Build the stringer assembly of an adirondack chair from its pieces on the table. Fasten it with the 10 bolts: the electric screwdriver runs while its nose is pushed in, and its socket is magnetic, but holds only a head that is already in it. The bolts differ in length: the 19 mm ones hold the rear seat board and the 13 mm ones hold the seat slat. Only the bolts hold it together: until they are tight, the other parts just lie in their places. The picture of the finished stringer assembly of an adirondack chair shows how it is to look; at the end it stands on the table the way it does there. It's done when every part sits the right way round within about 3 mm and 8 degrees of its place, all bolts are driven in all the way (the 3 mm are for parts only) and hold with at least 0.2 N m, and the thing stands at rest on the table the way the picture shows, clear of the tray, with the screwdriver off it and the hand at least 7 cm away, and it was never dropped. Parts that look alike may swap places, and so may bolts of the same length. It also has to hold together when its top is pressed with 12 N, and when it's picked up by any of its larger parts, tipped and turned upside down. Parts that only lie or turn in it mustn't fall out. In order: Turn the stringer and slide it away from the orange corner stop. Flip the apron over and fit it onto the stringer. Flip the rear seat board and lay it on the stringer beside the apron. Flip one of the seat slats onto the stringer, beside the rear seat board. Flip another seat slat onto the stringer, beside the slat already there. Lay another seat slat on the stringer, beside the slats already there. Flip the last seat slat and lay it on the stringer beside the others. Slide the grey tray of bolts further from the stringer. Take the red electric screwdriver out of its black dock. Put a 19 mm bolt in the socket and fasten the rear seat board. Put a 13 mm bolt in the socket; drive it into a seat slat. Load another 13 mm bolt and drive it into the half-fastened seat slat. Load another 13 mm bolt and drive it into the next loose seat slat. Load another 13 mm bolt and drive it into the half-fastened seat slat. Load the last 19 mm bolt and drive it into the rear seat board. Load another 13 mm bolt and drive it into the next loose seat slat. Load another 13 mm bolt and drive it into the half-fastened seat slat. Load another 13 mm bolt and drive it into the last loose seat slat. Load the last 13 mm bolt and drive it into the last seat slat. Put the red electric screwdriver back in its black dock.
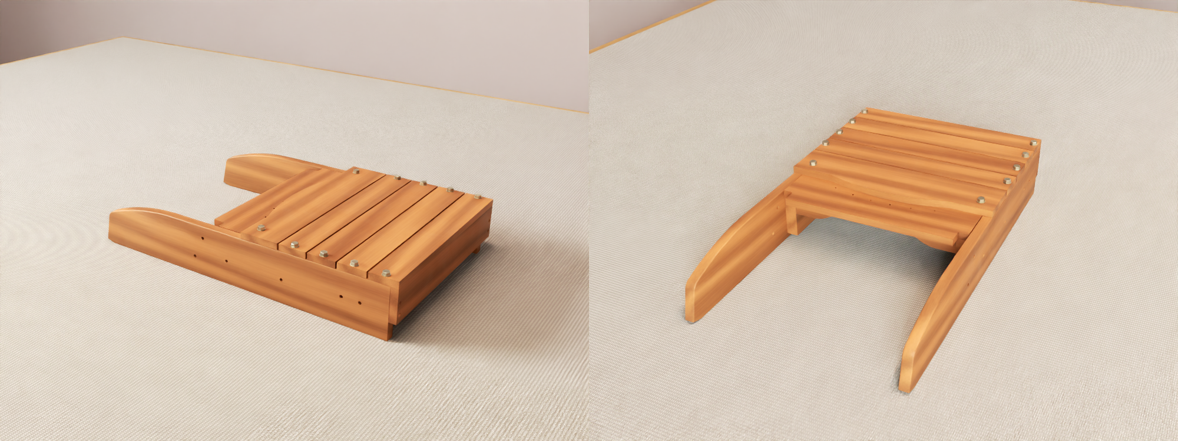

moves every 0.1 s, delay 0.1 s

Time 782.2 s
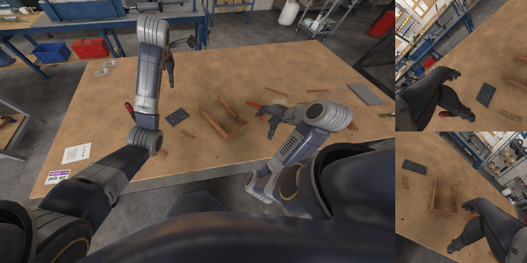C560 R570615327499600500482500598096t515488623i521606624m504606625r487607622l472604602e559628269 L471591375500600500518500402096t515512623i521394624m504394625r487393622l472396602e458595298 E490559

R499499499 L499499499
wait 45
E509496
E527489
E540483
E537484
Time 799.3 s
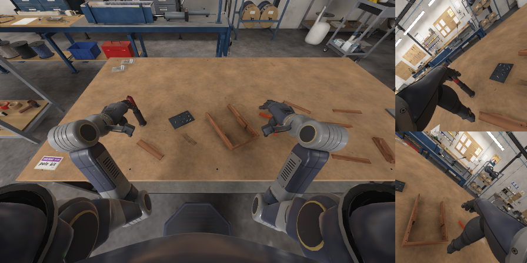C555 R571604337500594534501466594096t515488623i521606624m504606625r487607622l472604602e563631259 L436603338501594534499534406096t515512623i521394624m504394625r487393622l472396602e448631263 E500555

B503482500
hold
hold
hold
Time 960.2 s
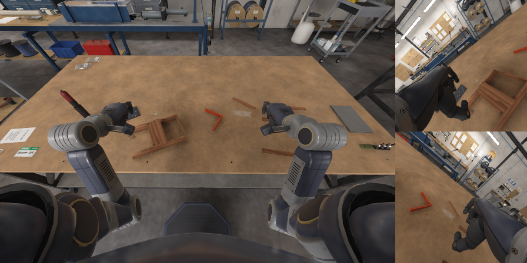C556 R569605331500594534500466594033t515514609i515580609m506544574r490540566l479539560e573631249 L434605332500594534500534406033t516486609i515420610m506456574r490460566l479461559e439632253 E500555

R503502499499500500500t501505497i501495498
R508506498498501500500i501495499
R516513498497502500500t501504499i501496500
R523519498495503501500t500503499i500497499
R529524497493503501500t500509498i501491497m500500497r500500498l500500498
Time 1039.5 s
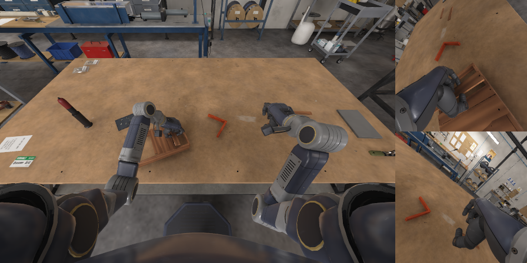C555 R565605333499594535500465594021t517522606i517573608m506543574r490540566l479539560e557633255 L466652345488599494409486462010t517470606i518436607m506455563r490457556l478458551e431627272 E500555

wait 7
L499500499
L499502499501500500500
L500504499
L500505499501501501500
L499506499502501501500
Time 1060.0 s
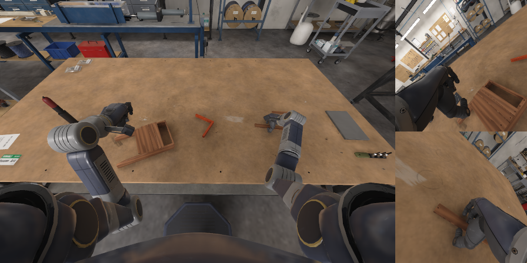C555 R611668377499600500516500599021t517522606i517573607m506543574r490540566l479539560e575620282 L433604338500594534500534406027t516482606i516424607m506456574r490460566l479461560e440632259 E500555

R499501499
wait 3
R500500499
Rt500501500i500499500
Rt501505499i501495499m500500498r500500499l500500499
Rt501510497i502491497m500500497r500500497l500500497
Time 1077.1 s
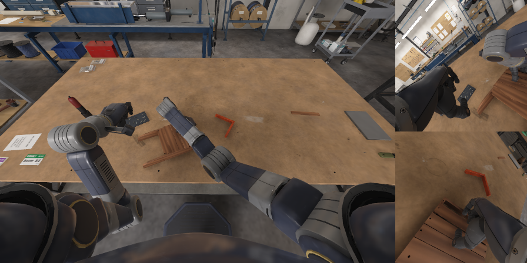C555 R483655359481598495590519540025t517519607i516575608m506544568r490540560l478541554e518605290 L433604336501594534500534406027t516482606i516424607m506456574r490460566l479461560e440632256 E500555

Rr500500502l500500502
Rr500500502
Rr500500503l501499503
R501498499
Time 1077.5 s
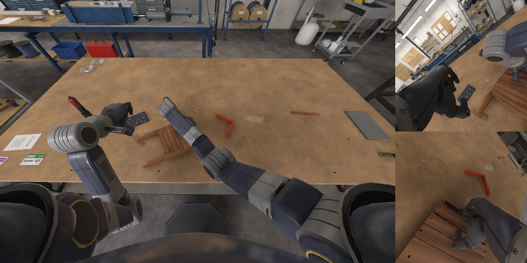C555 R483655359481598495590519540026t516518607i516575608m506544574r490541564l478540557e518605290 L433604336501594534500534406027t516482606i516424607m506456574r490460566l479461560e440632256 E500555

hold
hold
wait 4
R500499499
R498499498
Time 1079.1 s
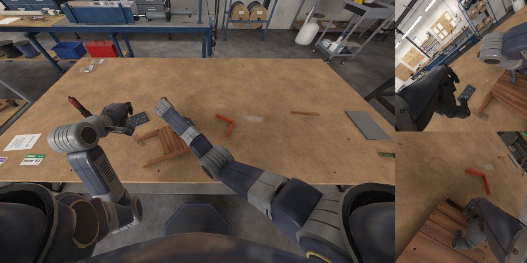C555 R480655358481598495590519540026t516518607i516575608m506544574r490541566l479539559e516604290 L433604336501594534500534406027t516482606i516424607m506456574r490460566l479461560e440632256 E500555

hold
R500499499
hold
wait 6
R502499499
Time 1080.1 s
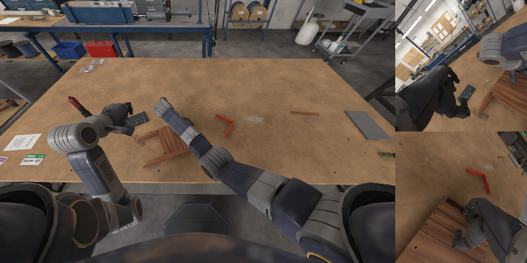C555 R479655358481598495590519540027t516518607i516576608m506544574r490541566l479539559e516604290 L433604336501594534500534406027t516482606i516424607m506456574r490460566l479461560e440632256 E500555

R503498499i500499499
R505496501
R509494503
R512492504i500500501
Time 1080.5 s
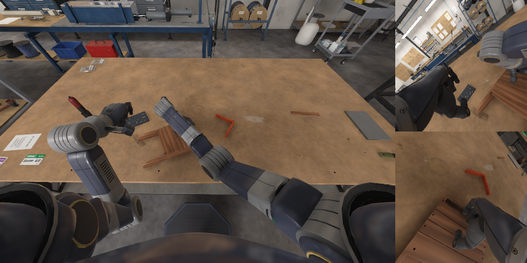C555 R481654358481598495590519540026t516518607i516575607m506544574r490541566l479539559e517604290 L433604336501594534500534406027t516482606i516424607m506456574r490460566l479461560e440632256 E500555

R514491504
R518491507
R523492510
R525493512
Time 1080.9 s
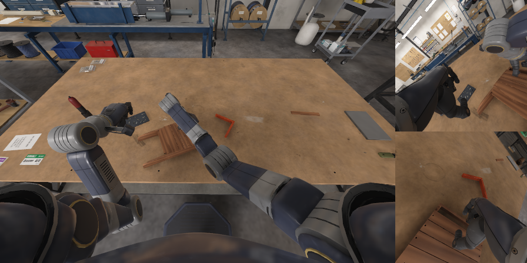C555 R488650361481598495590519540026t516518607i516575608m506544574r490541566l479539559e520606291 L433604336501594534500534406027t516482606i516424607m506456574r490460566l479461560e440632256 E500555

R527494512
R524495510
R518496507
R510497504
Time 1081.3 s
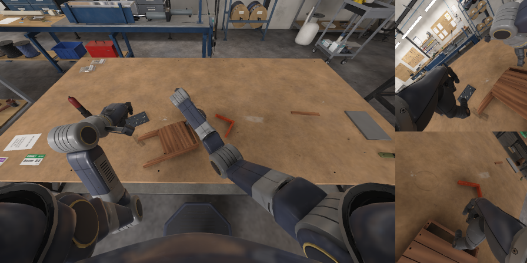C555 R498648366481598495590519540026t516518607i516575608m506544574r490541566l479539559e525607293 L433604336501594534500534406027t516482606i516424607m506456574r490460566l479461560e440632256 E500555

R504499501
hold
hold
Re495500497
hold
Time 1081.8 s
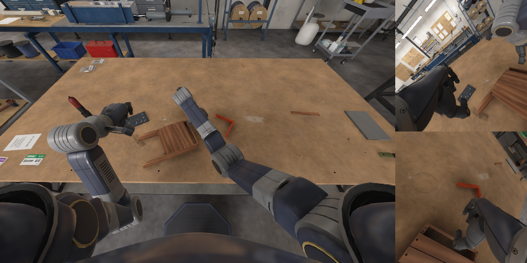C555 R499648367481598495590519540026t516518607i516575608m506544574r490541566l479539559e526607293 L433604336501594534500534406027t516482606i516424607m506456574r490460566l479461560e440632256 E500555

hold
hold
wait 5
R502498498501499500500
R507495496502497499500
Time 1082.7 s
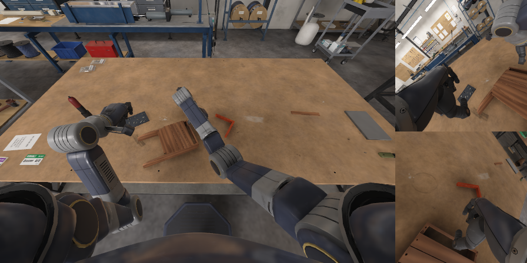C555 R499648367481598495590519540026t516518607i516575608m506544574r490541566l479539559e524607292 L433604336501594534500534406027t516482606i516424607m506456574r490460566l479461560e440632257 E500555

R514491493502495498500
R522486489504491497500
R529481486506487496500
R534479483506484496500
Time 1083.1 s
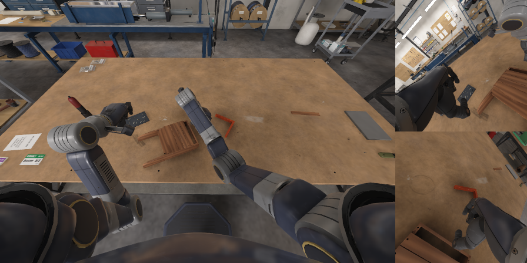C555 R505644365484599497586515548026t516518607i516575608m506544574r490541566l479539559e529613289 L433604336501594534500534406027t516482606i516424607m506456574r490460566l479461560e440632256 E500555

R536477482507482495500
R537476481507482494500
R538476480507483494500
R538476480507483495500
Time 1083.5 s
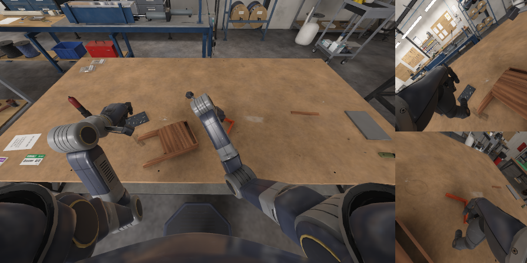C555 R520634358492600505572503570026t516518607i516575608m506544574r490541566l479539559e540623279 L433604336501594534500534406027t516482606i516424607m506456574r490460566l479461560e439632257 E500555

R537476480507482495500
R537476480508482494500
R538476480508482494500
R538476481507483494500
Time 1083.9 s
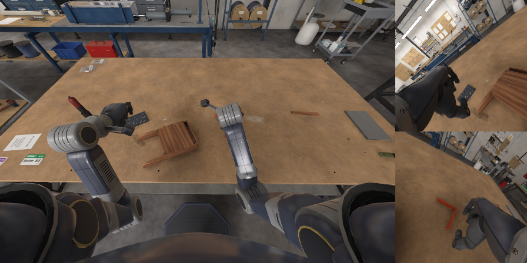C555 R537624349497599515550489586026t516518607i516575608m506544574r490541566l479539559e549629267 L433604336501594534500534406027t516482606i516424607m506456574r490460566l479461560e439632257 E500555

R538476481507483495500
R538476481507482495500
R538476481507482494500
R535478482507484494500
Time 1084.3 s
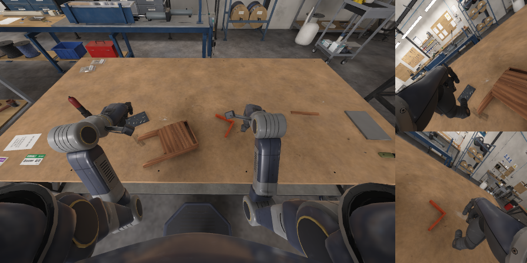C555 R553613342499597525524475594026t516518607i516575608m506544574r490541566l479539559e554632258 L433604336501594534500534406027t516482606i516424607m506456574r490460566l479461560e439632257 E500555

R530482485506487496500
R521487489504490497500
R512492493502494498500
R505496497
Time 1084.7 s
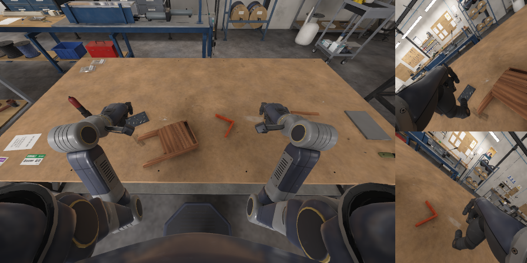C555 R565604338500594534502466594026t516518607i516575608m506544574r490541566l479539559e556631260 L431603337500594534501534406027t516482606i516424607m506456574r490460566l479461560e439631258 E500555

R501499499500499500500
R500500499
hold
hold
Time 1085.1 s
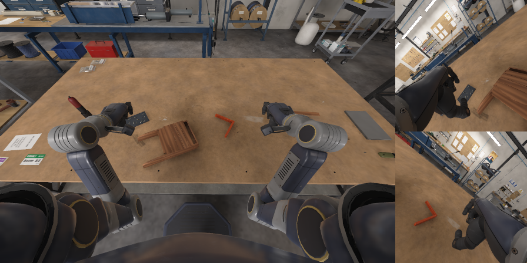C555 R568604335500594535500465594026t516518607i516575608m506544574r490541566l479539559e557632259 L433604336501594534500534406027t516482606i516424607m506456574r490460566l479461560e439632257 E500555

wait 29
B500499501
B499491506
B499476515
B499461524
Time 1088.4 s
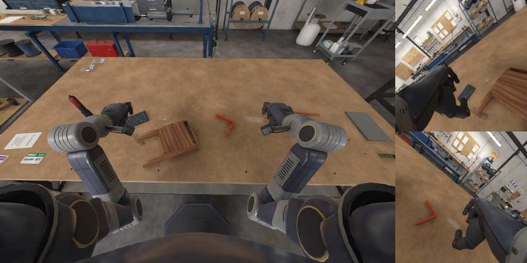C555 R567603338500594535498465594026t516518607i516575608m506544574r490541566l479539559e557631261 L432604336501594534502534406027t516482606i516424607m506456574r490460566l479461560e440631258 E500555

B498452529
B498451529
B499458524
B499473516
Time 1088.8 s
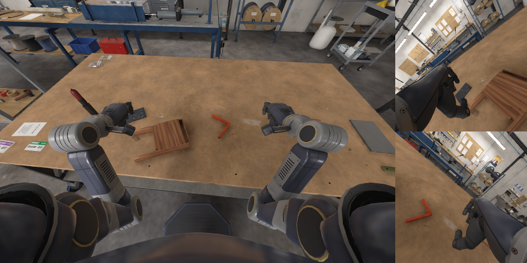C555 R571604335499594535500465594026t516518607i516575608m506544574r490541566l479539559e558631259 L437603335500594535500535406027t516482606i516424607m506456574r490460566l479461560e440631257 E500555

B499488508
B498489508
B496477515
B494461524
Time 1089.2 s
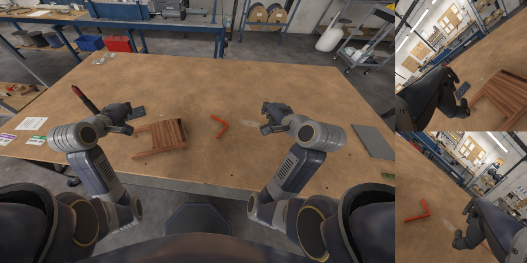C555 R563606340500594534498466594026t516518607i516575608m506544574r490541566l479539559e554633263 L428606338501594534502534406027t516482606i516424607m506456574r490460566l479461560e436633260 E500555

B493452529
B492452529
B493461524
B496475516
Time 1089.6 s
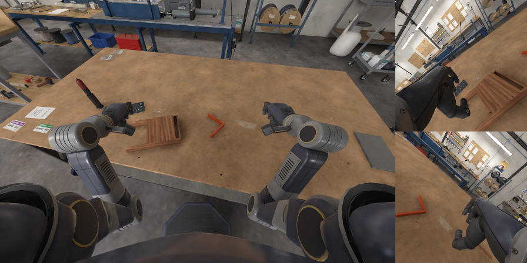C554 R571607333498594535499465594026t516518607i516575608m506544574r490541566l479539559e557634257 L436606331499594535501535406027t516482606i516424607m506456574r490460566l479461560e440634254 E500555

B499489508
B497489508
B493475516
B489460524
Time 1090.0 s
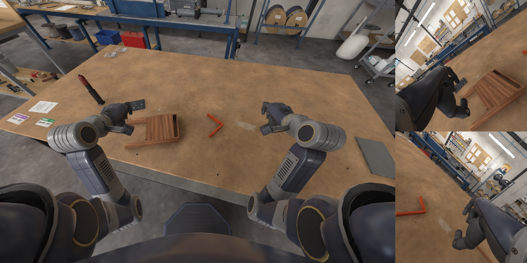C555 R566603336500594534499466594026t516518607i516575608m506544574r490541566l479539559e556630258 L431604335501594534501534406027t516482606i516424607m506456574r490460566l479461560e439630256 E500555

B487453528
B487453528
B489462524
B493477515
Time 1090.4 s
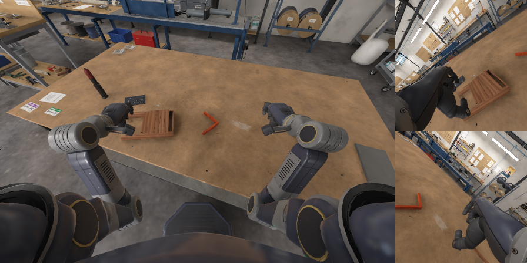C555 R570607336499594535499465594026t516518607i516575608m506544574r490541566l479539559e556634260 L435606335499594535501535406027t516482606i516424607m506456574r490460566l479461560e439634258 E500555

hold
hold
hold
hold
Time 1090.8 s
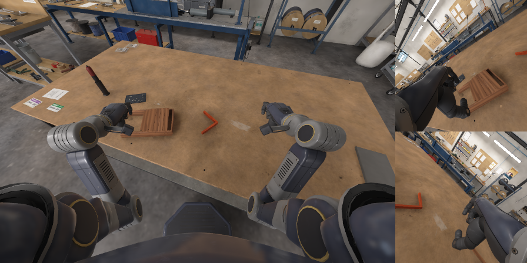C555 R566604337500594534500466594026t516518607i516575608m506544574r490541566l479539559e556632260 L431605337501594534500534406027t516482606i516424607m506456574r490460566l479461560e438632258 E500555

hold
hold
hold
hold
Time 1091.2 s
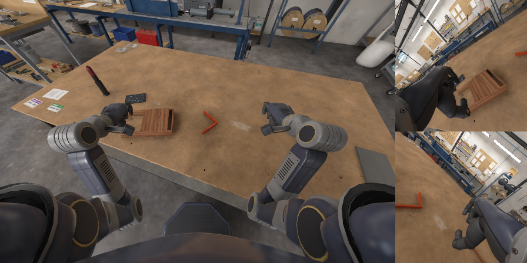C555 R567604336500594535500465594026t516518607i516575608m506544574r490541566l479539559e556632260 L432604337500594534500534406027t516482606i516424607m506456574r490460566l479461560e438632258 E500555

hold
hold
hold
hold
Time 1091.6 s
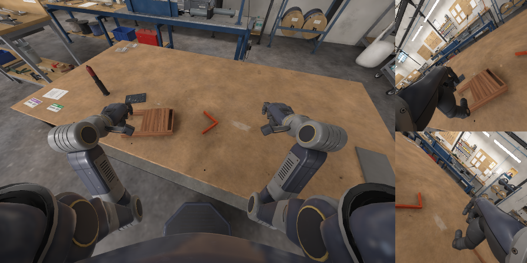C555 R567604336500594535500465594026t516518607i516575608m506544574r490541566l479539559e556632260 L432604337501594534500534406027t516482606i516424607m506456574r490460566l479461560e439632258 E500555

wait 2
Rt500502500i500497500
R505501500500501500500t500503499i500497499
R511504502499502500500t501508498i501492497m500500498r500500498l500501498
R521509505497503501500t501512497i502489496m500500497r500500497l500500497
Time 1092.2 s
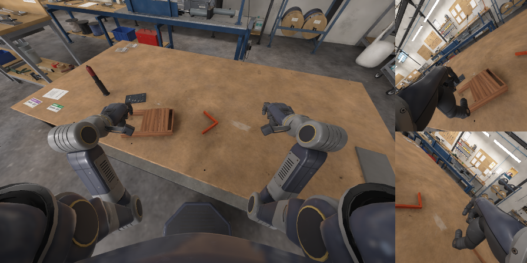C555 R568605336500594535501465594024t516520606i516573608m506544574r490541566l479539559e556632260 L432604337501594534500534406027t516482606i516424607m506456574r490460566l479461560e439632258 E500555

R531513509496504501500m500500497r500500497l501500497
R538516512496505501500t500496501i499505502m500500502r500500502l500500502
R542518513496506501500m500500502r500500502l500500502
R544518513496507501500m500500502r500500502
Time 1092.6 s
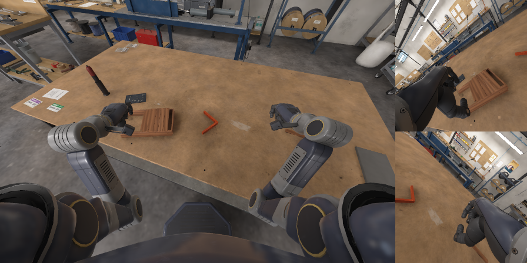C555 R580610340500596529506471595010t517530604i518564605m506544571r490540564l479539557e559631263 L432604337501594534500534406027t516482606i516424607m506456574r490460566l479461560e439632258 E500555

R544519512495507501500m500500501r500500501l500500501
R545519513495507500500
R546519514495507500500m500500501
R545518514495507501500
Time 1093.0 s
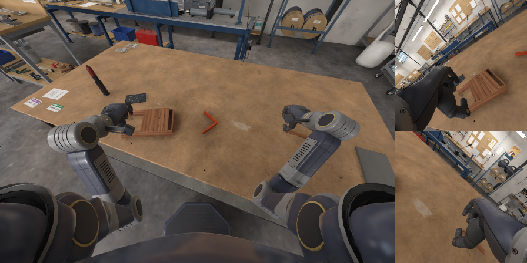C555 R600619346501598522517479596021t517522606i517572607m506544574r490540566l479539559e563629268 L432604337501594534500534406027t516482606i516424607m506456574r490460566l479461560e439632258 E500555

R544518513495507501500
R544518513496507500500
R544518512496507500500
R544518512495507500500
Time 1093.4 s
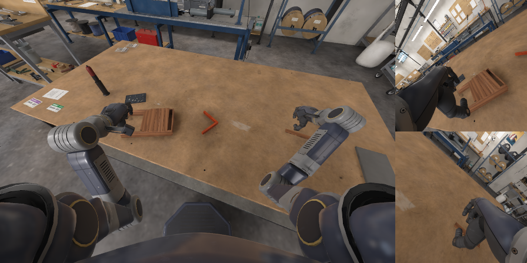C555 R620627352501599514527487595021t517522606i517572607m506544574r490540566l479539560e570624276 L432604337501594534500534406027t516482606i516424607m506456574r490460566l479461560e439632258 E500555

R545519513495507500500
R545519514496506500500
R544519514496506500500
R537523511496506500500
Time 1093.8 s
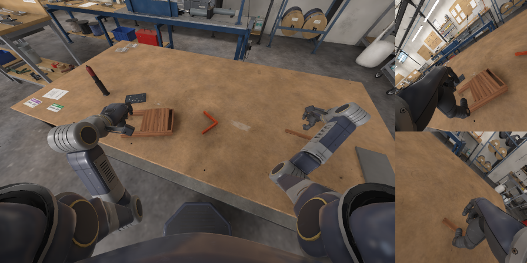C555 R640636358500600506536495593021t517522606i517572607m506544574r490540566l479539560e580616283 L432604337501594534500534406027t516482606i516424607m506456574r490460566l479461560e439632258 E500555

R528528508497505500500
R517532505
R508533502500502499500
R503528500
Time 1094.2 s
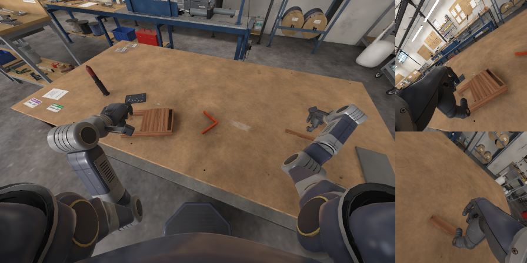C555 R653649362499600501542500591021t517522606i517572607m506544574r490540566l479539560e587609287 L432604337501594534500534406027t516482606i516424607m506456574r490460566l479461560e438632258 E500555

R500519499
R499510499
hold
hold
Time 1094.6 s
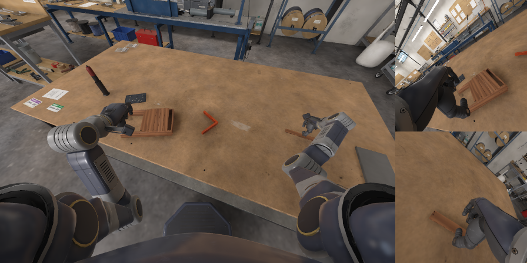C555 R654658362499600501543500590021t517522606i517572607m506544574r490540566l479539560e587610286 L432604337501594534500534406027t516482606i516424607m506456574r490460566l479461560e438632258 E500555

hold
hold
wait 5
R501502497
R503506495
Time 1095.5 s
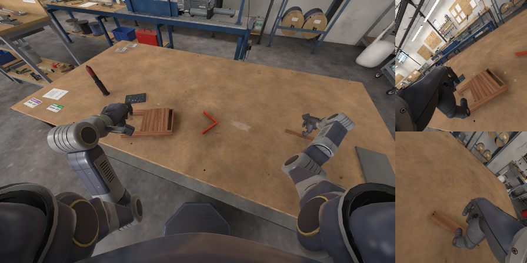C555 R654658362500600501543499590021t517522606i517572607m506544574r490540566l479539560e587610286 L432604337501594534500534406027t516482606i516424607m506456574r490460566l479461560e438632258 E500555

R506511493
R507515492
R505516493
R503513496
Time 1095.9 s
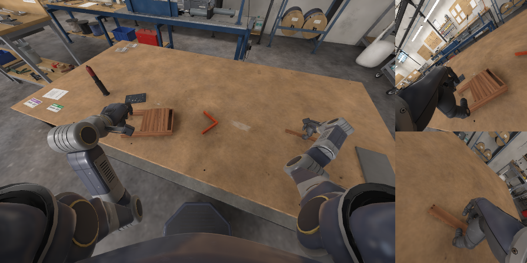C555 R656664359499600501543500590021t517522606i517572607m506544574r490540566l479539560e588610285 L432604337501594534500534406027t516482606i516424607m506456574r490460566l479461560e438632258 E500555

R500509499
R499506499
R499504499
R500502499
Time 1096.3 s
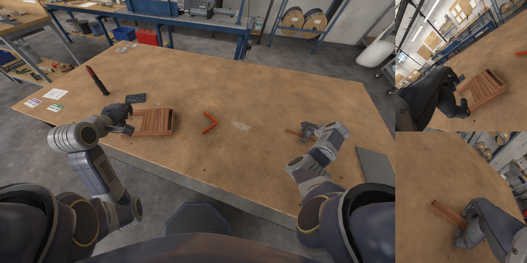C555 R657669359499600501543499590021t517522606i517572607m506544574r490540566l479539560e589609285 L432604337501594534500534406027t516482606i516424607m506456574r490460566l479461560e438632258 E500555

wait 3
Ri500501501
hold
Rt500501500i500499500
Rt500505500i500495499m500500498r500500498l500500499
Rt500509498i501491497m500500497r500500497l500500497
Rt501513497i502488496m500500497r500500497
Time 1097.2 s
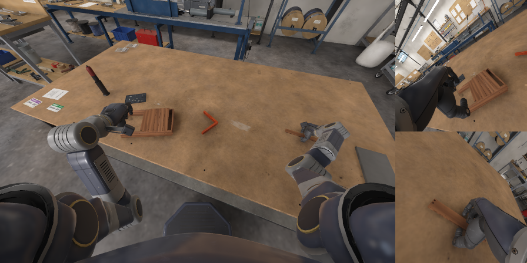C555 R657669359500600501543499590020t517523606i517571607m506544574r490540566l479539559e589609285 L432604337501594534500534406027t516482606i516424607m506456574r490460566l479461560e439632258 E500555

Rt501511497i502490497m500500497r500500497l501500497
Rt501507498i501494498m500500497r500500497l501501498
Rt501508497i501493497m500500497l501501498
Rt501509496i501492496m500500497r500500497l500500498
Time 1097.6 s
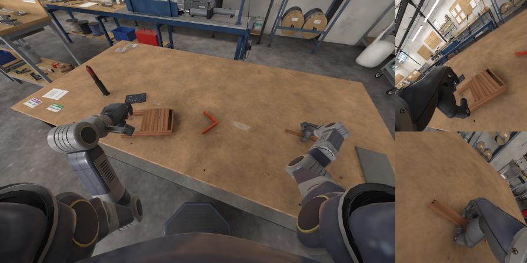C555 R657669359500600501543499590011t517529606i518566606m506544570r490540562l480540556e589609285 L432604337501594534500534406027t516482606i516424607m506456574r490460566l479461560e439632258 E500555

Rt501512496i501489496m500500497l500500498
Ri502489496m500500497r500501497l500500498
Rm500500497r500501497l500500498
R499500499m500500497l500501498
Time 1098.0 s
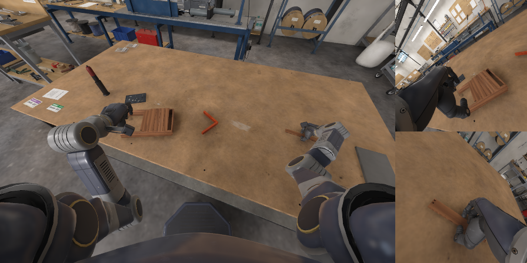C555 R657669359500600501543499590011t517529606i518565607m506544566r490541559l479540553e589609285 L432604337501594534500534406027t516482606i516424607m506456574r490460566l479461560e439632258 E500555

Rm500501498r500501498
Rl500501499
Rm500501499r500501499
Rr500501499l500501500
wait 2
R499499499
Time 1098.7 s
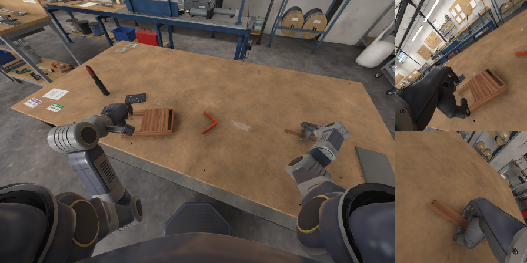C555 R657669359500600501543499590011t517529606i518565607m506545562r490543556l479542551e589609285 L432604337501594534500534406027t516482606i516424607m506456574r490460566l479461560e439632258 E500555

R499496499
R499492499
R499486500t501512494
R499481500
R499477499
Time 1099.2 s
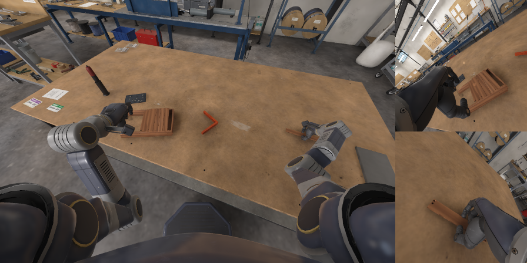C555 R657666359500600501543499590011t517529607i518565607m506545562r490543556l479542551e589610284 L432604337500594534500534406027t516482606i516424607m506456574r490460566l479461560e438632258 E500555

R499476498
R499478499
R499484499
R499490499
